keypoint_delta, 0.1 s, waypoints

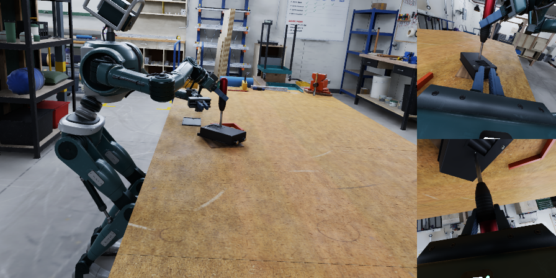R 89 310 1620, 77 62 15, -19 0 98, 33. L 6 398 1784, 29 4 -96, -96 0 -29, 12. Base. Camera 511, 2 30 95, 100 -6 0

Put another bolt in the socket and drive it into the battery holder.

R499500499494500534506500468 L500500500 B500500500
